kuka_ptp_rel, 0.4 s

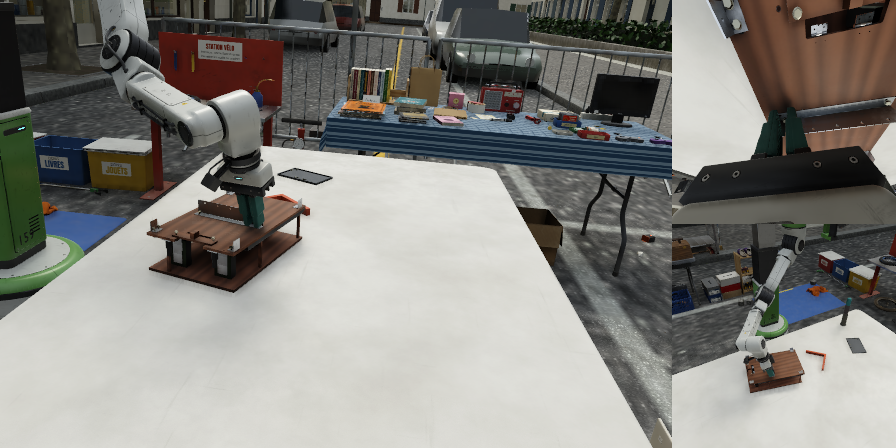R joints 65 51 -43 38 -132 87 63, 782 -384 862, 10 25 -96, -97 25 -4, 12. Torso joints 549. Base. Camera 1059 -1394 1266, -10 93 -36, 99 13 7

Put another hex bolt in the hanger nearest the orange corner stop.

PTP_REL {A1 1.62, A2 0.21, A3 -0.75, A4 4.49, A5 0.46, A6 3.27, A7 2.18}
GRIP(39.6)
